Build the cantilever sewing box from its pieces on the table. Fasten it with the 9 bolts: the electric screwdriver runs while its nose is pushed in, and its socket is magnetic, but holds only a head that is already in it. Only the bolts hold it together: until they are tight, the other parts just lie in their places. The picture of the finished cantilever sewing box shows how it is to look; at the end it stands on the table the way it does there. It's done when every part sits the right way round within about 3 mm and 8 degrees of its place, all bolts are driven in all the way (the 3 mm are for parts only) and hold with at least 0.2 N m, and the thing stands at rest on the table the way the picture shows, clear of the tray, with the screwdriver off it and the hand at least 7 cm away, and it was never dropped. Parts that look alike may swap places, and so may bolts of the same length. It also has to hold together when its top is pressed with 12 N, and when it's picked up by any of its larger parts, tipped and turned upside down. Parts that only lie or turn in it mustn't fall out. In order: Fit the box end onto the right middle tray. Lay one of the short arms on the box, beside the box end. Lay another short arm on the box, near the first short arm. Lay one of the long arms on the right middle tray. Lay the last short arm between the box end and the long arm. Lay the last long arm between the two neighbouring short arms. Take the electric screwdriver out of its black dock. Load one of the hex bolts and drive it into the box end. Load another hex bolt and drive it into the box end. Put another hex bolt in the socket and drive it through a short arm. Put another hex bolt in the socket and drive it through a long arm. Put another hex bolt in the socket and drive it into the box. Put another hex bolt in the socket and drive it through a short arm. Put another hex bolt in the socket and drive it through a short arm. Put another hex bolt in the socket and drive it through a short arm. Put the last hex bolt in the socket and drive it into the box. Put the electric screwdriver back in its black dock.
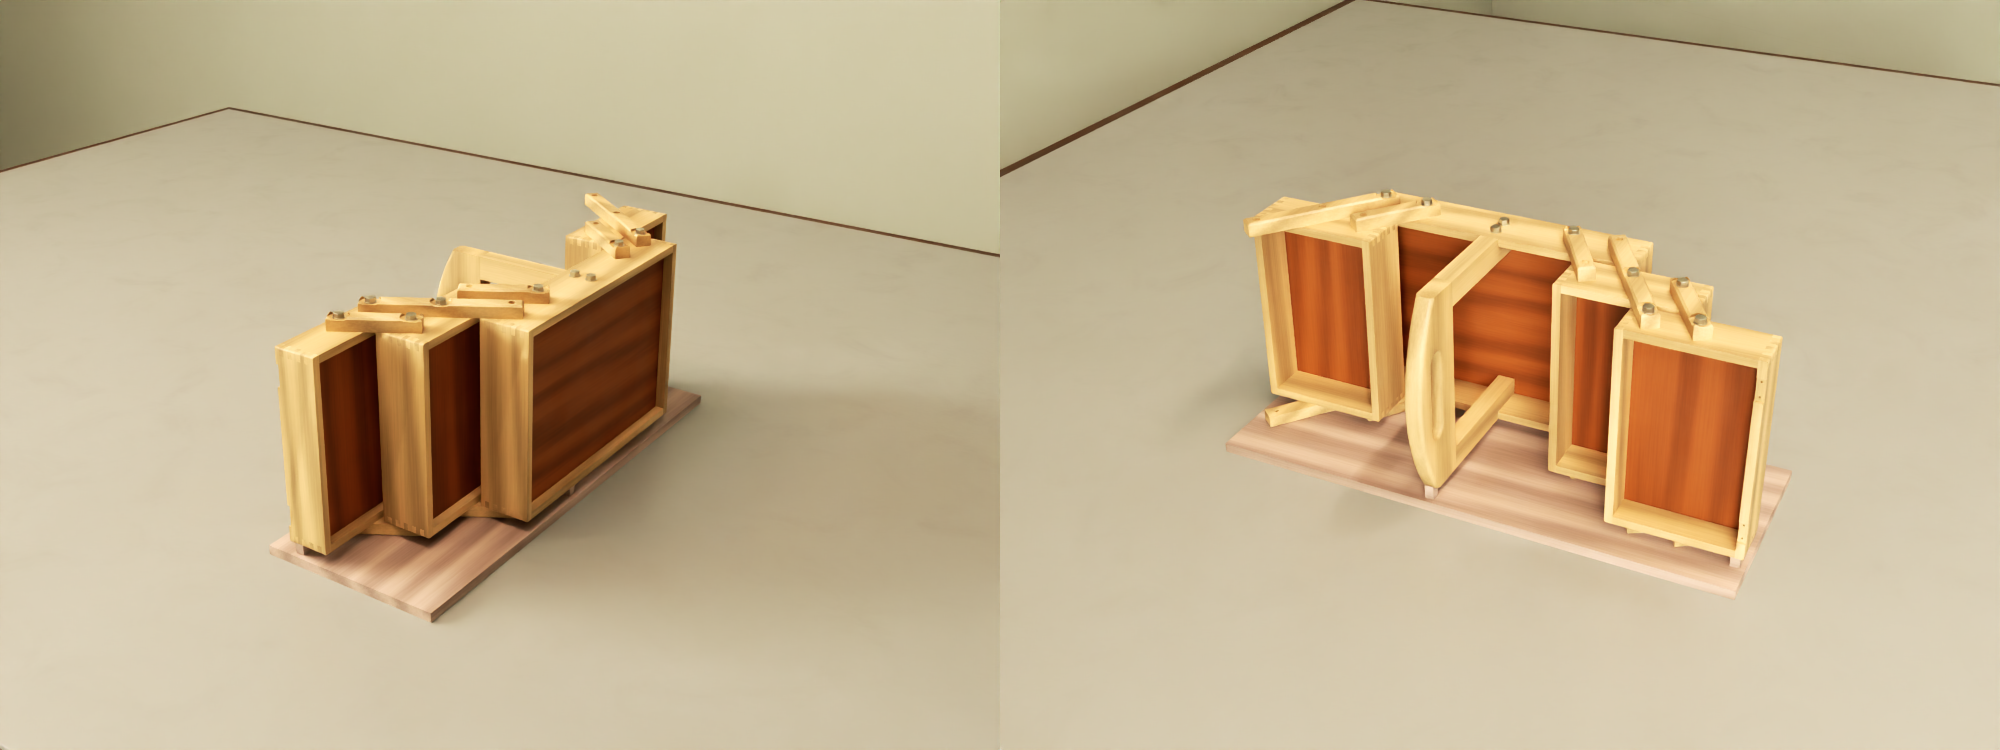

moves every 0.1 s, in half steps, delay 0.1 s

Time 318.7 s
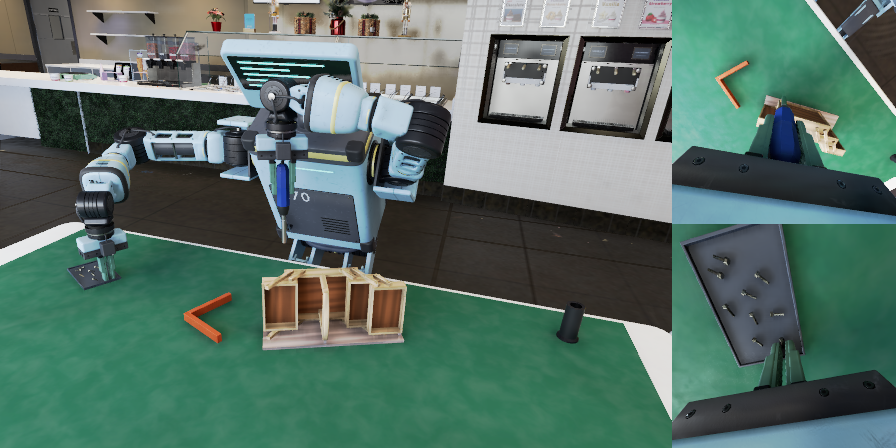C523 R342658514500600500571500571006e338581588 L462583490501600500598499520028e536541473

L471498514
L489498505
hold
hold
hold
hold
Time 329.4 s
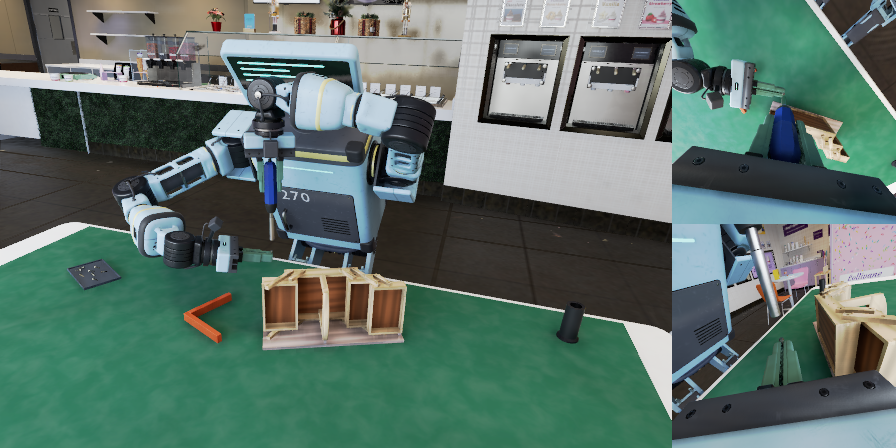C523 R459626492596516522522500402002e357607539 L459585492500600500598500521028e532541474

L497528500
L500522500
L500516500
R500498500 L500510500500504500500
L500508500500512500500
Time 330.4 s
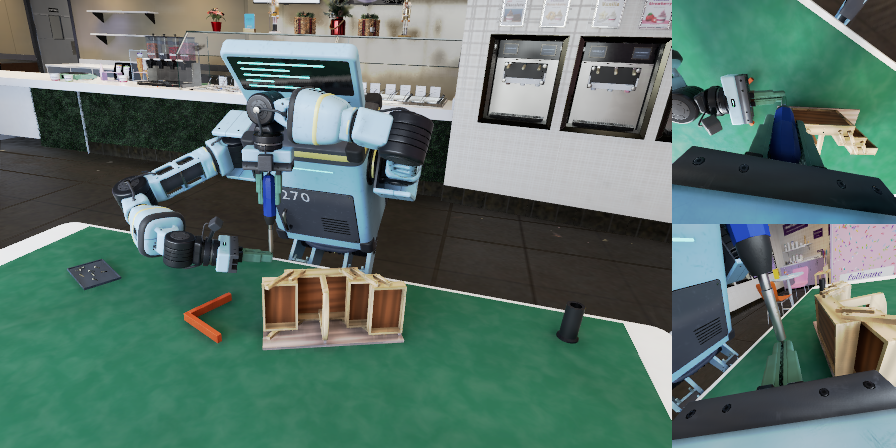C523 R459626492596517522522500402002e357606539 L458591492500600499597500477028e531547471

L504502498501576498500
L502502497501580498500
L500502497500580500500e495520494
L498502499498582499500
L498500499498584499500e496506499
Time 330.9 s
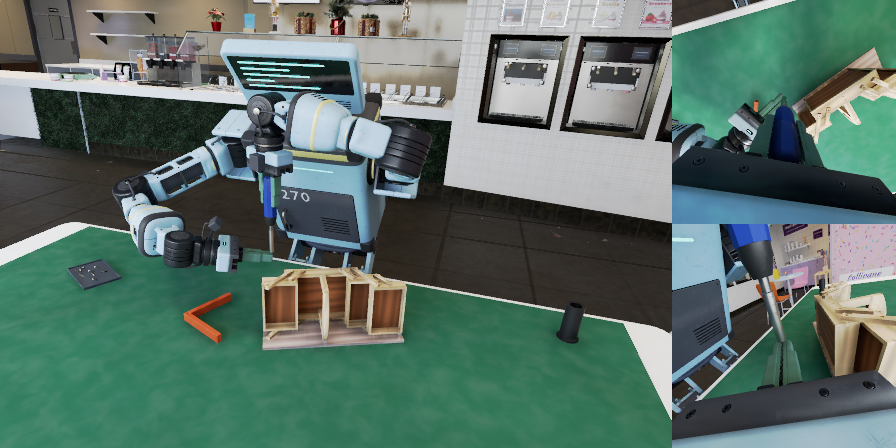C523 R459626492596516521522500402001e357606539 L458591492500600500561500421028e530553469

L500500500500580500500e503492502
L500500500500570500500
L500498500497550500500
L500500500
hold
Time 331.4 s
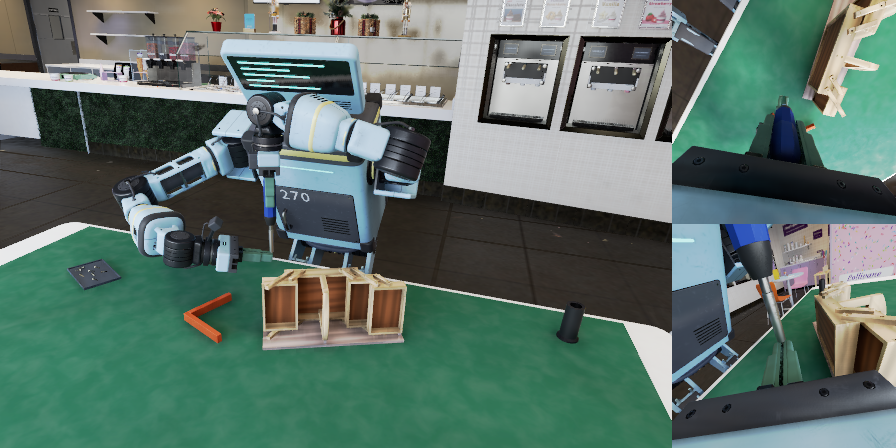C523 R459626492596516521522500402002e357606539 L458591492500600500513500401028e530553468

L500500500500502500500
hold
hold
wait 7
R500500500500500500515
R500500500500500500507
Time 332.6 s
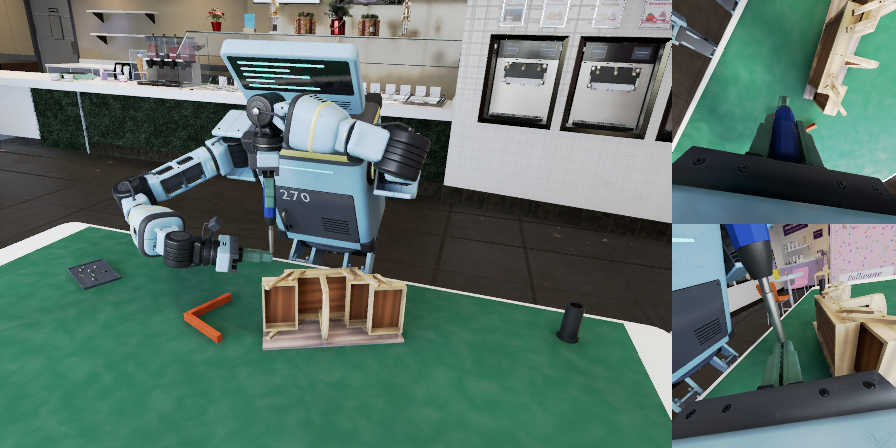C523 R459626492596516522522500402002e357606539 L458591492501600500512500401028e529554468

hold
hold
hold
hold
hold
R487498498e497508508 L500490500
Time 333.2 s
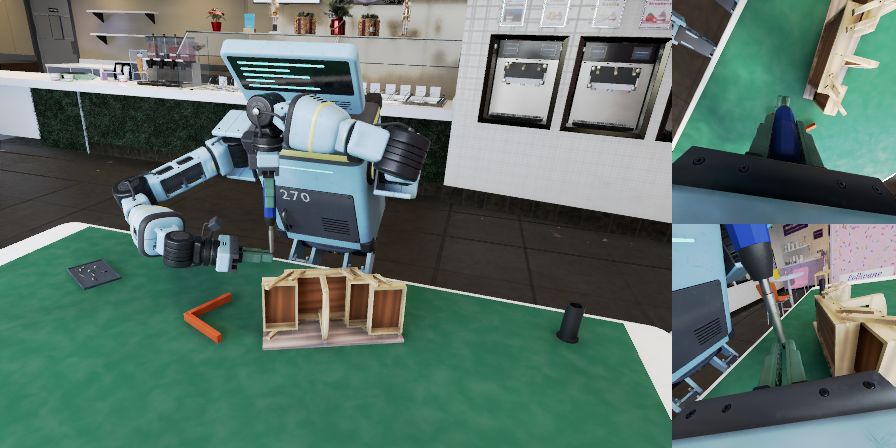C523 R459626492596516522522500402008e357606539 L458592492500600500512500401028e529554468

R468496497497500500500e492514519 L500480500
R438502501484496506500e484514533 L506466499e508470510
R415508507465492512500 L513456495e521452515
R402518515451488517500 L533460481
R399524522444484522500 L553478469e559490500
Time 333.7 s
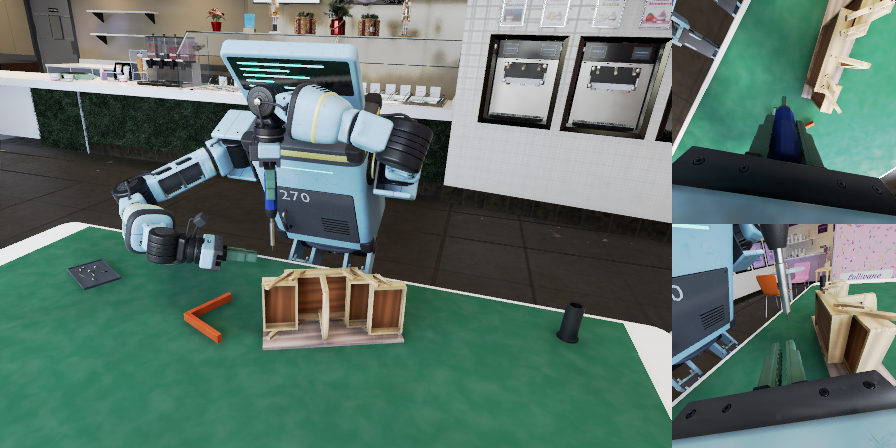C523 R444627493594526521526485405008e351606549 L460584491500600500512500401028e534547470

R398528524442478523500 L569490458
R397526521442474523500 L576494453
R399524522444472524500 L578498454e584500505
R401524524447470524500 L578500454e586492513
R401520524448466525500 L569500460
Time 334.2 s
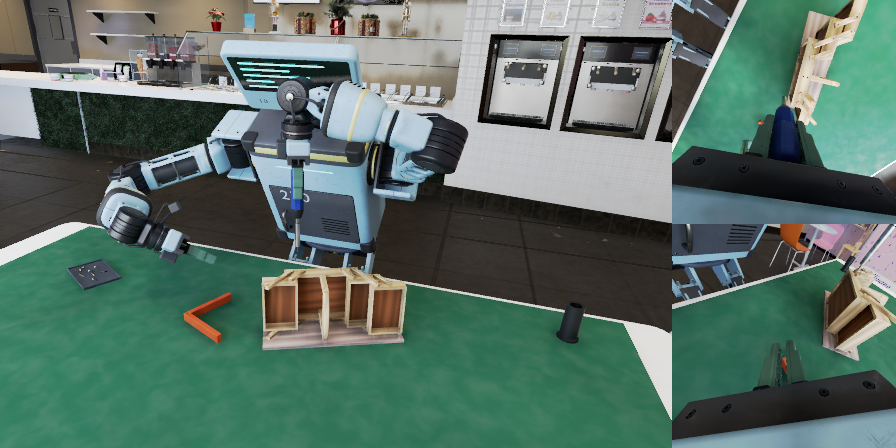C523 R416634499581555518551448432008e344599562 L479582479500600500512500401028e556548471

R399520522451464525500 L555508470
R399518522454460524500 L534512480
R398518524457458526500 L516510491
R398518524460458526500 L504506498
R398518524463456525500 L500502500
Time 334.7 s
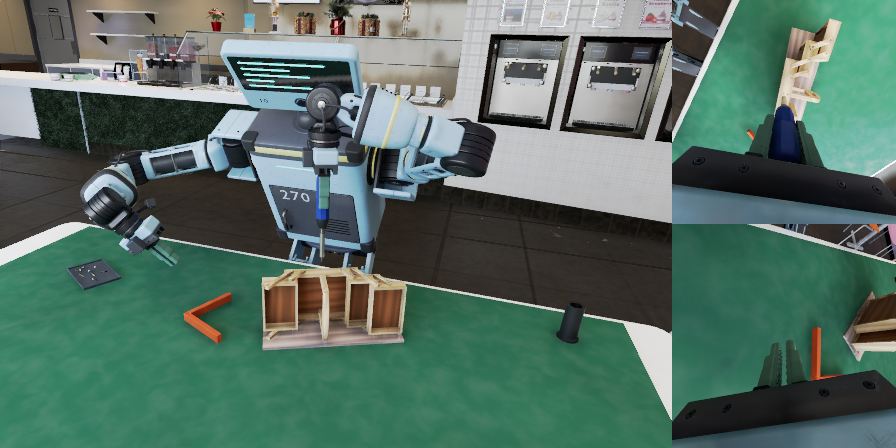C523 R388639505560579514580443481008e340594574 L490585473500600500512500401028e564551471

R396518523465452526500
R397516521468450529500
R397514521472450529500e495476535
R399516522475448529500
R397516521477448530500
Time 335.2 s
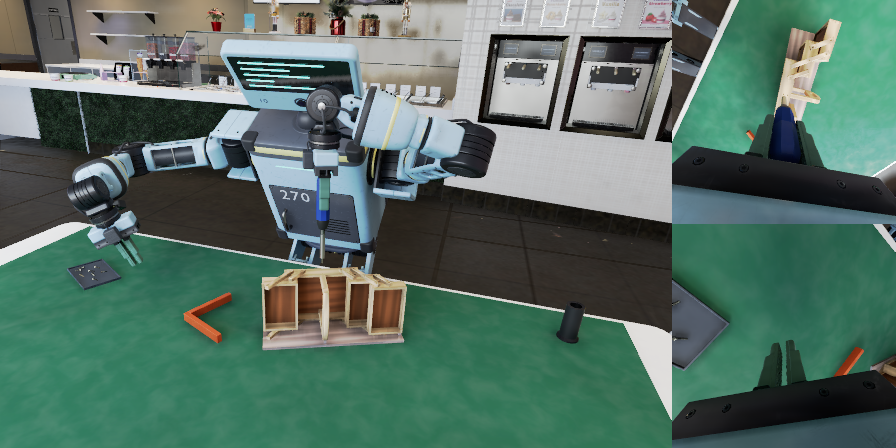C523 R360644511533594508587467535008e339589585 L490585473501600500512500401028e564551471

R397516521479446530500
R402516522484448530500
R409520519487452530500
R432522514491464523500
R463524508496478512500
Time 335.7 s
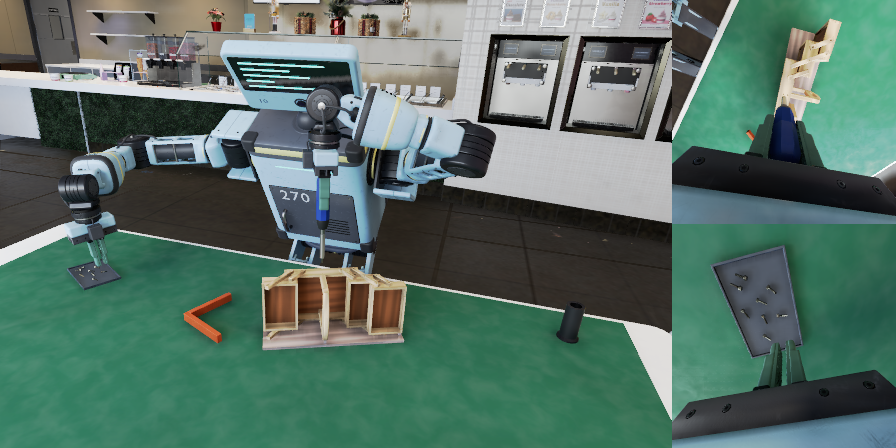C523 R334649516504600501566496575008e339586593 L490585473500600500512500401028e564551471

R483518503498490506500
hold
hold
hold
hold
hold
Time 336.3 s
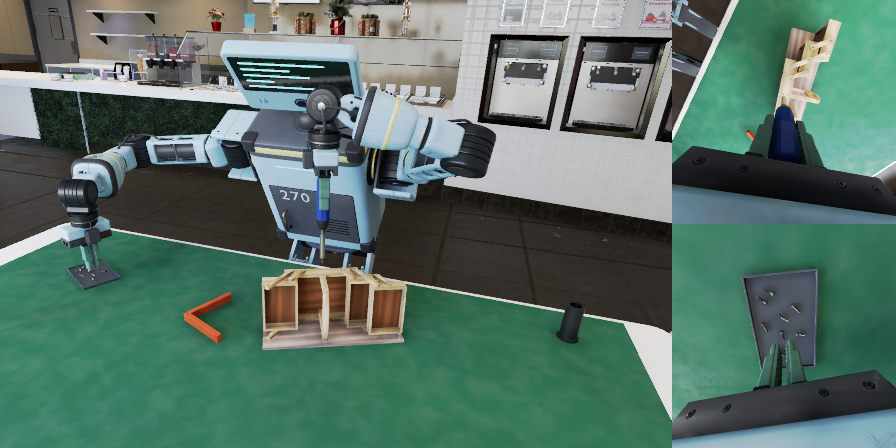C523 R331651517500600500561500580008e339586593 L490585473501600500512500401028e564551471

hold
hold
hold
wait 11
R500506500500506500500 L500504500
R500518500500516500500 L499514502
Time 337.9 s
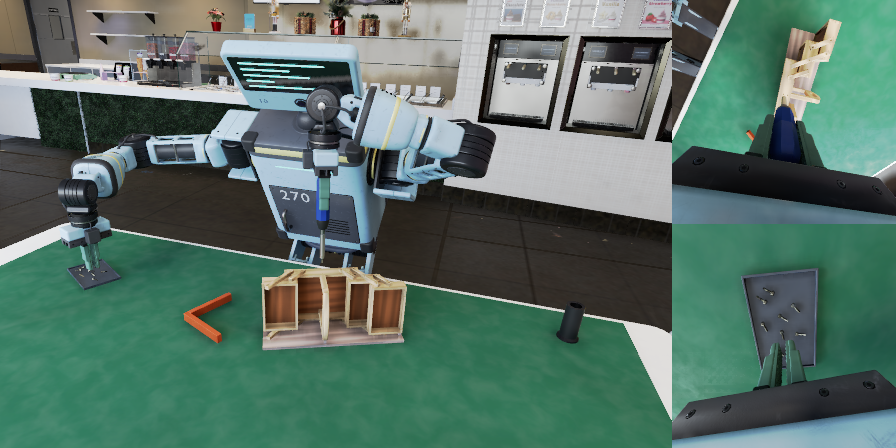C523 R331651517500600500561500579008e339586593 L490585473500600500512500401028e564552471

R500526500500520500500 L499520502
R500526500500514500500 L499520502
R500522500500506500500 L499518502
R500514500 L499512502
R498508499 L500506500
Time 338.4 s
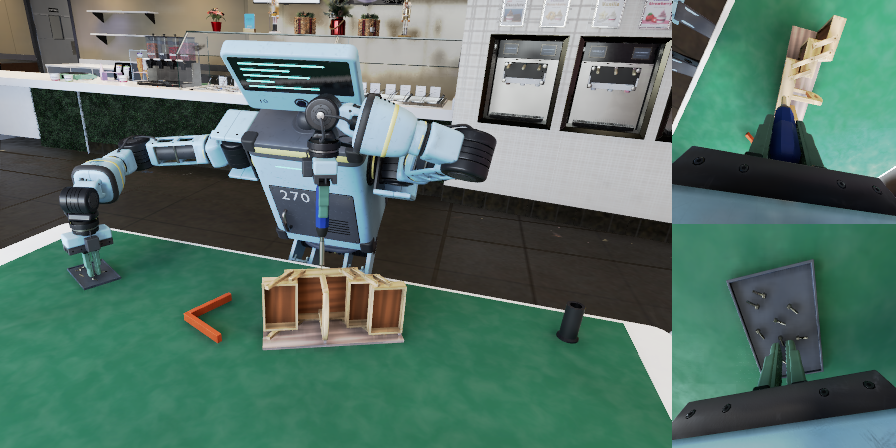C523 R331658517500600500570499572008e339588592 L490591474501600500512500401028e564554470

R498506499 L500504500
L500506500
R500504500 L500510500
L500510500e503498502
hold
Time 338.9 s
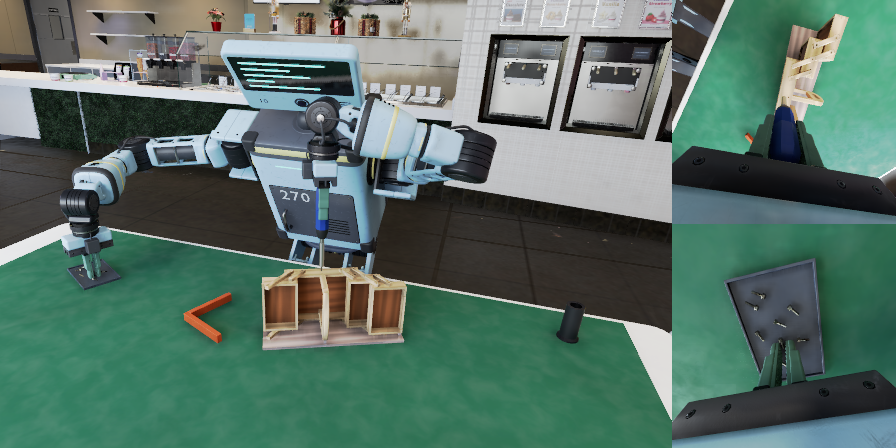C523 R331658517500600500570500572008e339588592 L490591474500600500512500401028e565554471

L500506500500500500500
hold
hold
hold
hold
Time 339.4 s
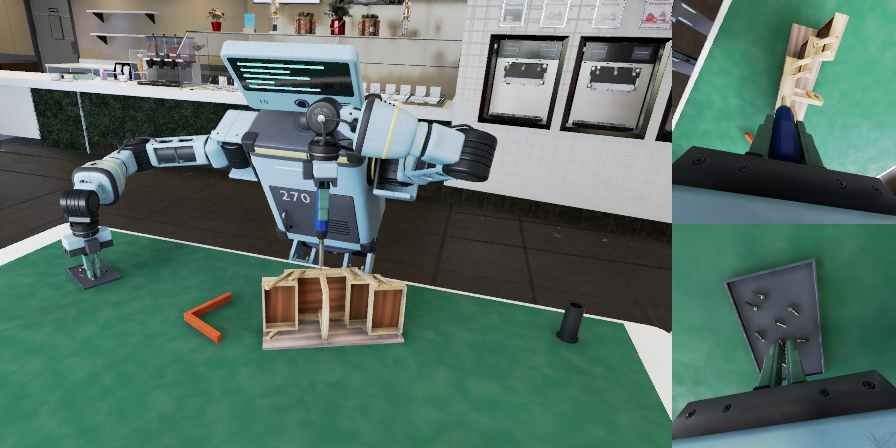C523 R331658517500600500570500572007e339588592 L490591474499600499513500401028e565554471

L500502500
L501496498
L500496500
L500500503
hold
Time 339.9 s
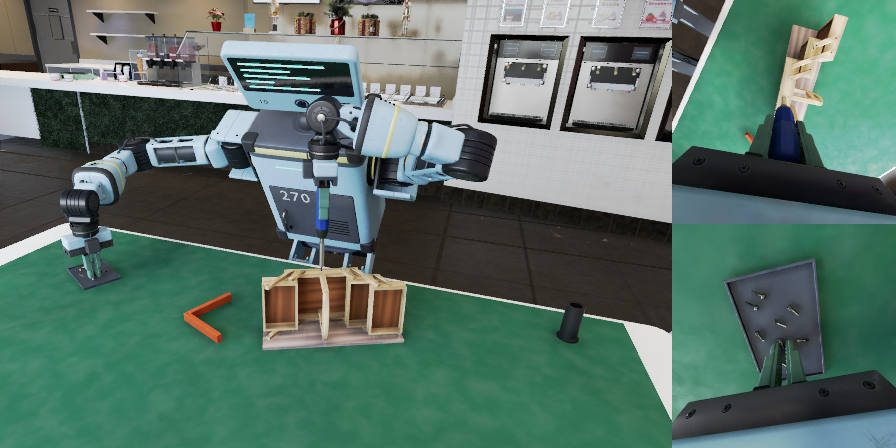C523 R331658517500600500570500572007e339588592 L490591474500600500513500401028e565553471

L502500501501500498500
L503500500
L501500498
hold
L498500499
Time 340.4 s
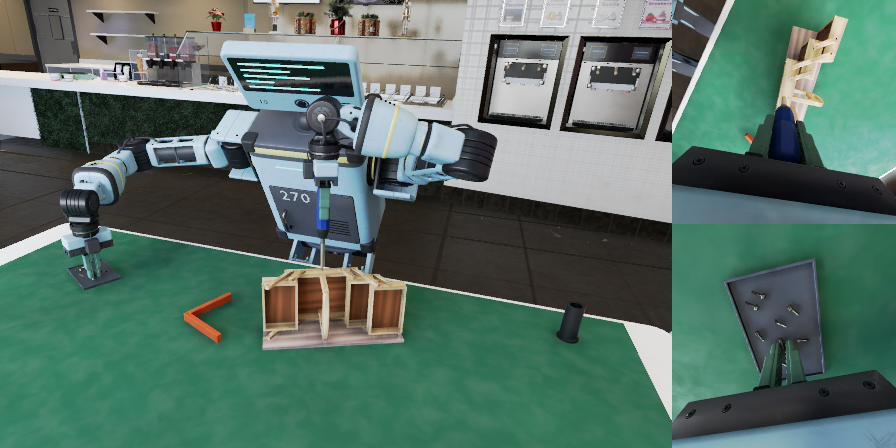C523 R331658517500600500570500572007e339588592 L490591474500600500512500401028e565554471

hold
hold
hold
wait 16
R500504500500500500492 L500502500
L498506499
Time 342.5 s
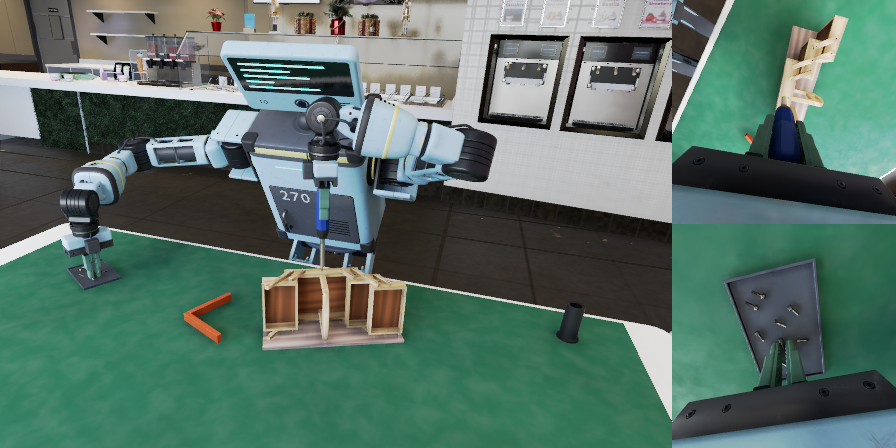C523 R331658517500600500570500572007e339588592 L490591474501600500512500401028e565554471

L498508499
L500508500
L500508500
L500510500
R500498500 L500512500
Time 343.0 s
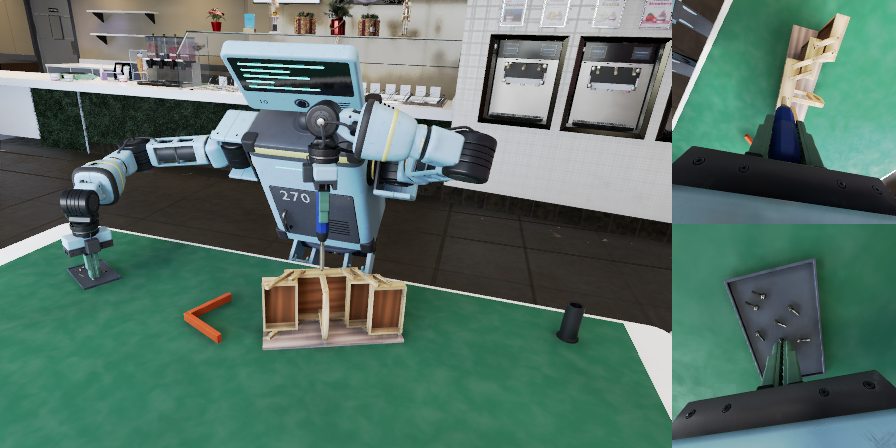C523 R331658517500600500570500572002e339588592 L490593474501600500513500401028e565555470

R503486500 L500512500
R512472494501506496500
R535462485504516491500
R560464473507528483500e499500470
R582468462510540478500
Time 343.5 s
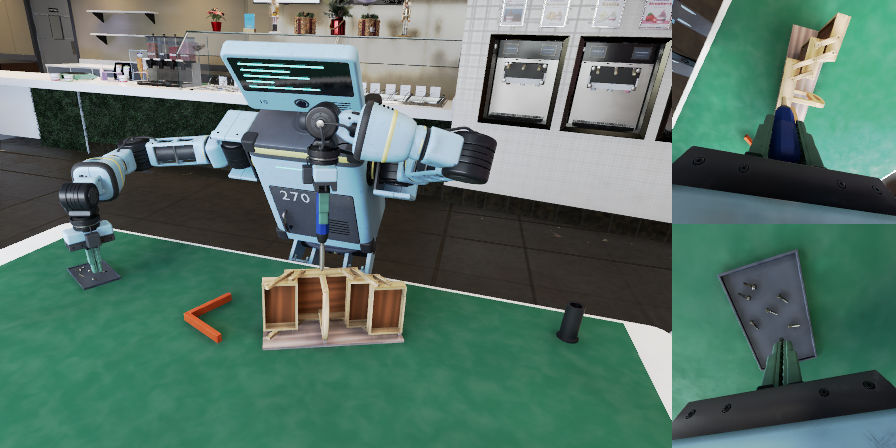C523 R340650513509600503580491560002e339588590 L490593474501600500513500401028e565555470

R594474456514546473500 L500510497
R600476455515548471500
R600474455517548473500
R600474455521546473500e507512441
R600474455524546473500 L500510500
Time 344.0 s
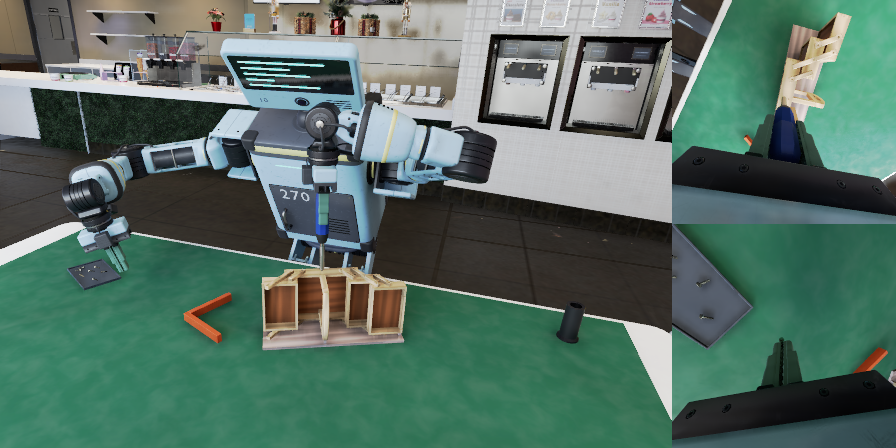C523 R365644502533594509591466521002e340592575 L490594474501600500513500401028e565555470

R600472455525544474500
R601474456527544475500
R600474455530542477500
R597474455533540477500e520512440
R600472455533540477500
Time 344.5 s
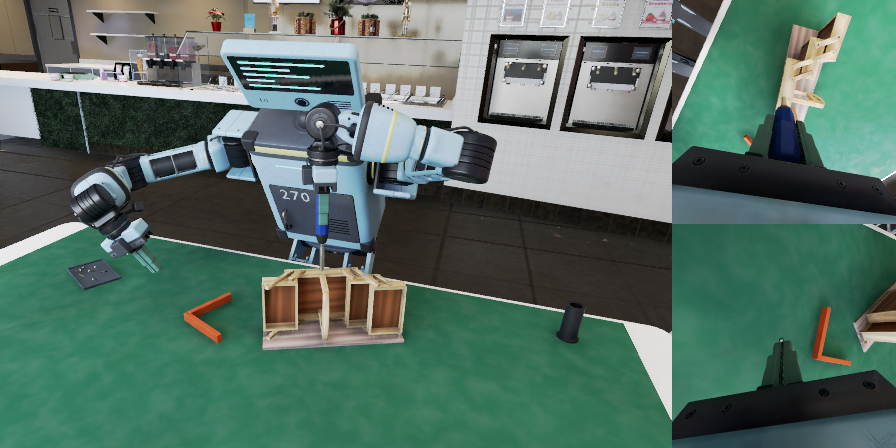C523 R392637490557581514581447474002e345597558 L490594474501600500513500401028e565555470

R600472455535538478500
R597472455538536477500
R593474458539532479500
R592474459541530480500e535510446
R593472458543530481500 L500510500
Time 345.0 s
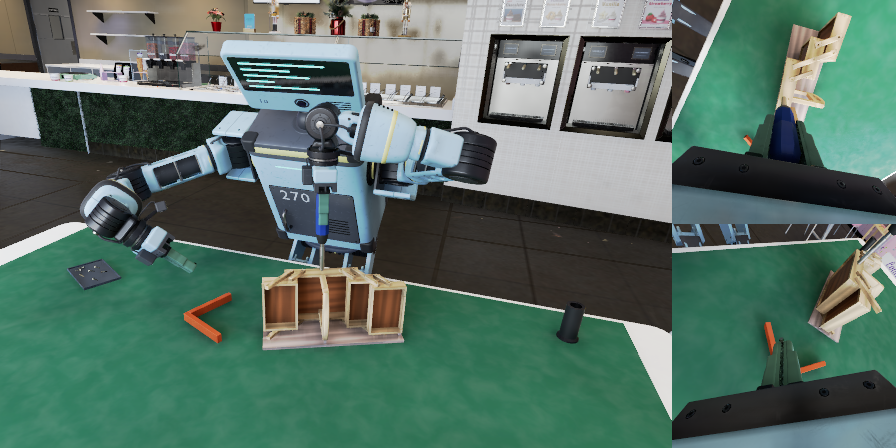C523 R420628478578559519553453429002e353601542 L490594474501600500513500401028e565555470

R592470455543528481500
R592472455544524479500
R590472455545522480500
R590472455547520482500e551508448
R590472458546518483500
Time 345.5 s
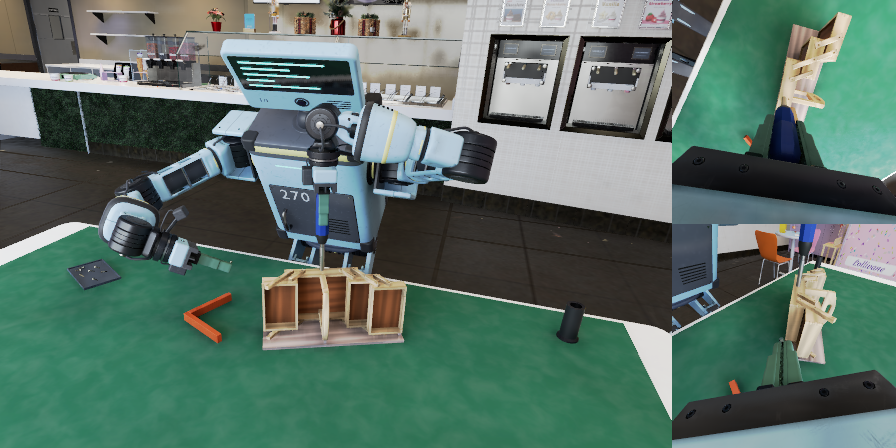C523 R443621467590538522531479407002e366604527 L490594474501600500513500401028e565555470

R581478464540516484500 L501508498
R569494475531512487500
R551510487517506493500 L500510500
R537520496507502497500
R525524503
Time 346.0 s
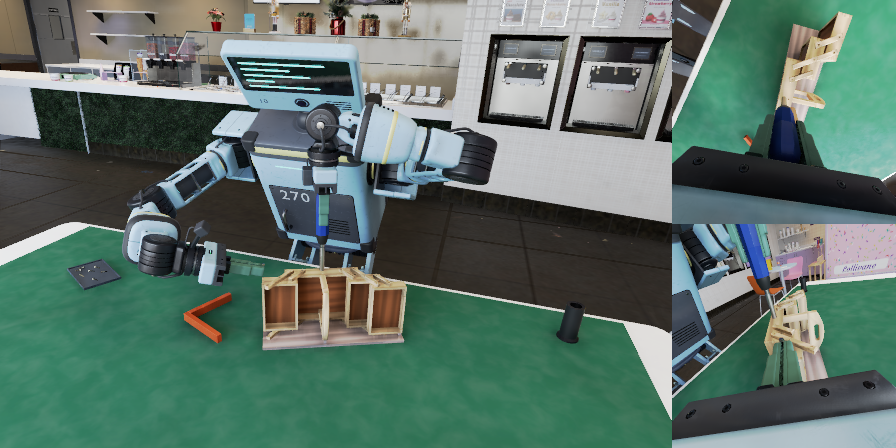C523 R460620461595524521522500402002e377608520 L490594474501600500513500401028e565555470

R517522504
R508516503
hold
R500510500
L501510498
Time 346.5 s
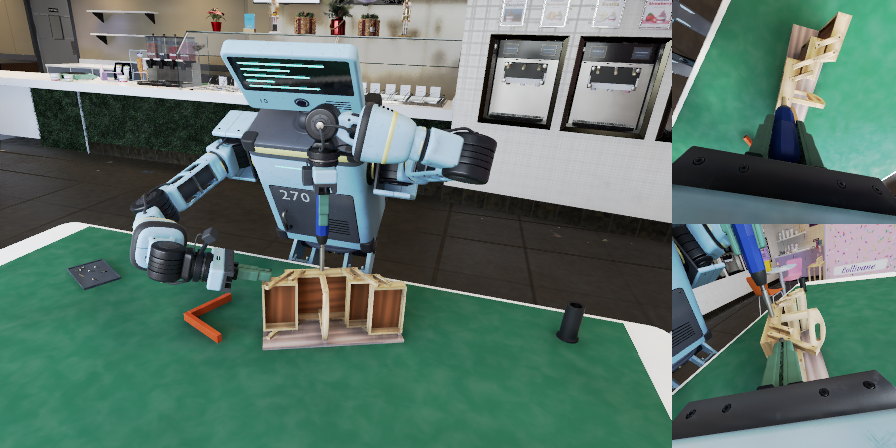C523 R462623462595524521522500402002e378610521 L490594474501600500513500401028e565555470

hold
hold
hold
hold
hold
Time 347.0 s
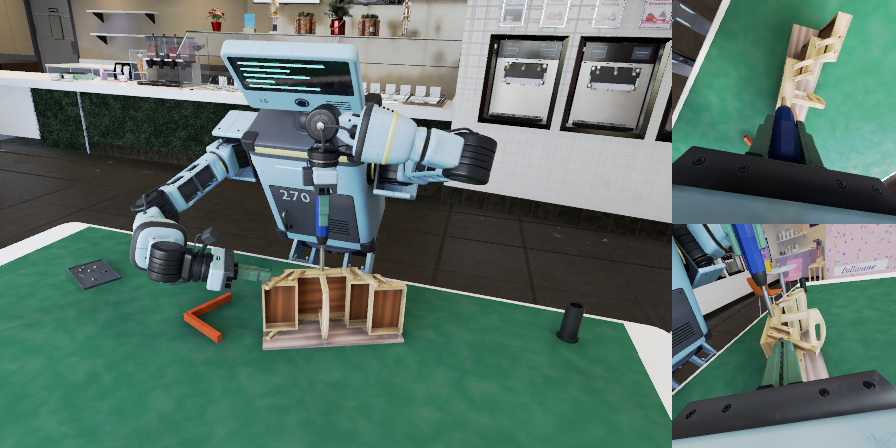C523 R462623462595523521522500402002e378610521 L490595474501600500513500401028e565555470

hold
hold
hold
hold
hold
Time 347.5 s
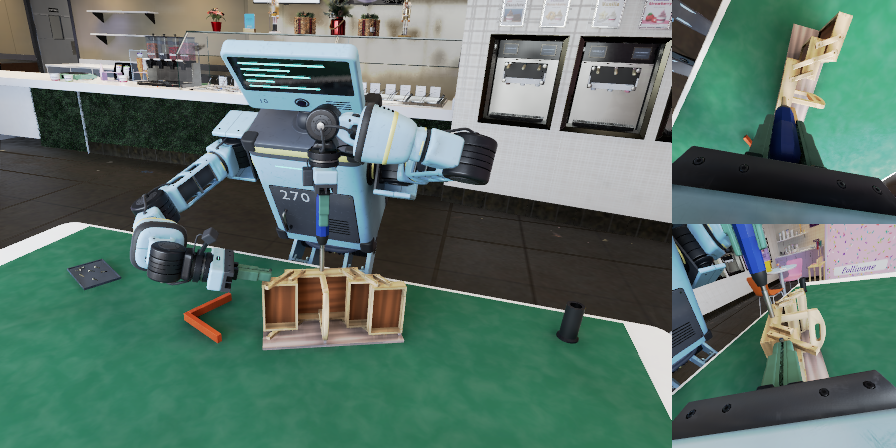C523 R462623462595523521522500402002e378610521 L490595474501600500513500401028e565555470

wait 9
L498502499
L498494499
L500488500
L500480500
L500466500
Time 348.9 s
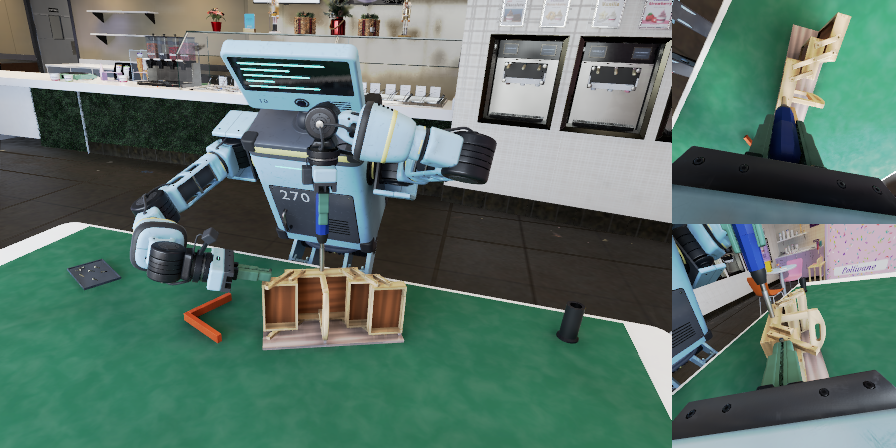C523 R462623462595523521522500402002e378610521 L490593474501600500512500401028e565554470

R500508500 L497460500500496500500
R490496498 L488458506500480500500
R477484501e485482504 L476460513500462500500e477462508
R474476521501500498500 L462476523500446500500
R478482548501500496500 L453492528500434500500
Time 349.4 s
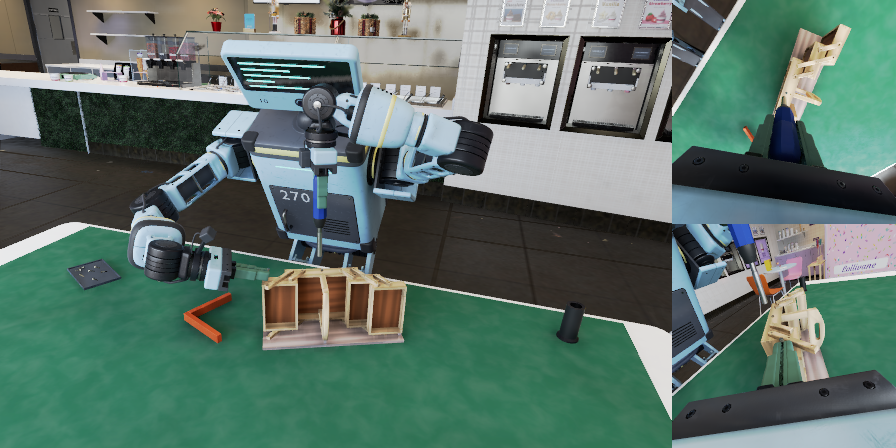C523 R459620462595524521522500402002e374608522 L486583476501600500532500405028e559547472

R491504572502500494500 L453500528500428500500
R502520589502500494500 L452498527500426500500e460464511
R509528596502500494500 L452498527500426500500
R506524592500500493500e459524562 L452498530500426500500
R504518571502498494500 L453498528499426502500
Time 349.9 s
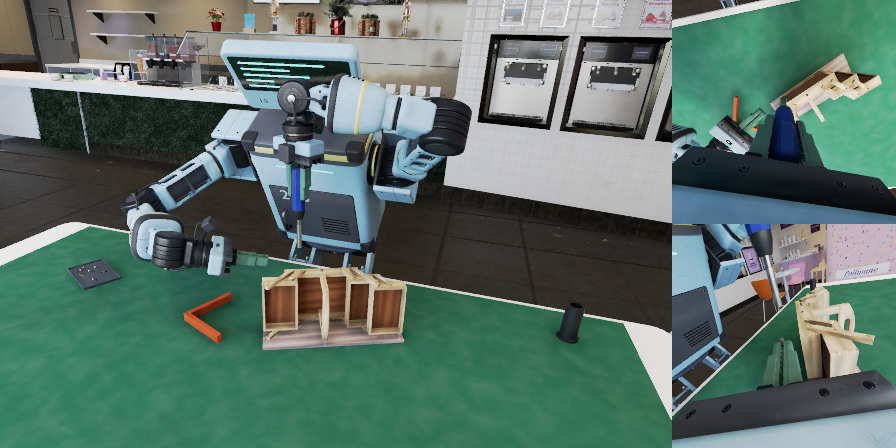C523 R458623484596519521521500402002e362615539 L473583484501600500584499446028e547538475

R504514547501498496500 L453498528499426502500e454486507
R503508524 L453498528500426500500
L455500527500430500500e454490507
L464498521500446500500e463500501
L476498513500466500500
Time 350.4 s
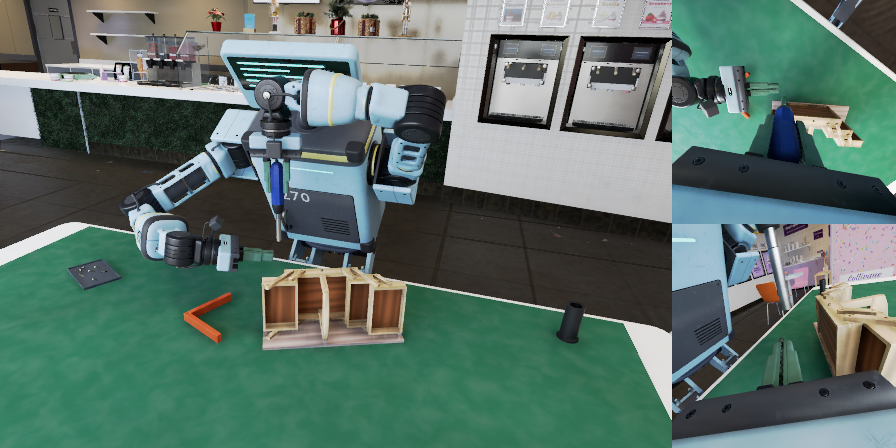C523 R459626493596516521522500402002e360616543 L461583491501600500599499510028e535535476

L489498505500482500500
hold
hold
hold
hold
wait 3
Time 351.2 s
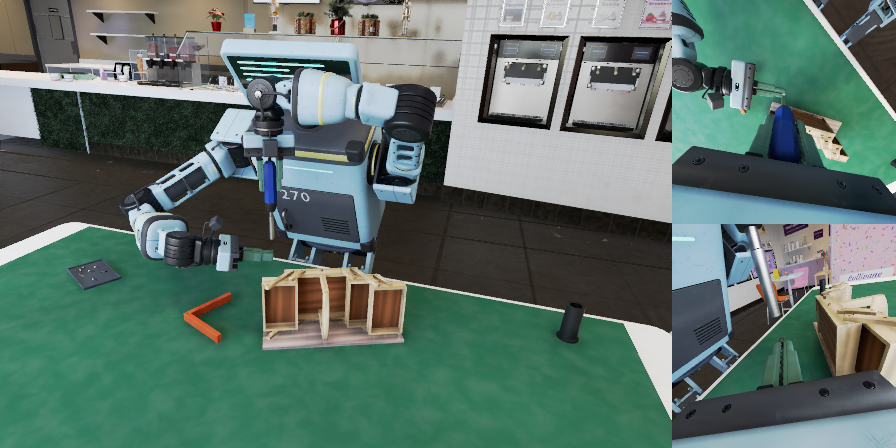C523 R459626492596516522522500402002e360616543 L459583492501600500598499521028e533535477

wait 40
L500502500
L499514502
L499524502
L499526502
L500522503
L502516501
